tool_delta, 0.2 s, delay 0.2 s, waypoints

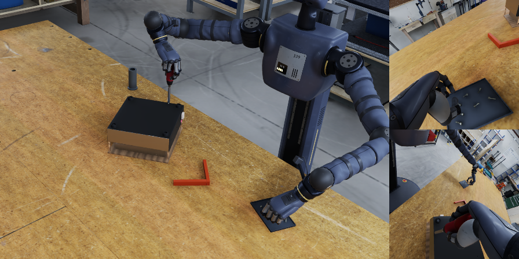R -37 902 1760, -3 100 2, 70 4 -72, 21, tips 15 26 124, 23 62 125, 5 63 125, -10 43 56, -22 42 51. L 331 1124 1211, -11 96 26, 92 -1 40, 3, tips 18 -34 107, 18 -60 108, 6 -43 74, -10 -40 66, -21 -39 60. Base. Camera 1152, 4 55 84, 100 -6 0

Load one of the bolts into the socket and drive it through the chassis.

R500500500500499500485t501522494i499489496m501490496r500499500l501499501 L500500500500500500501t500499500i500500500m500500499r500500500l500500499 B500500500
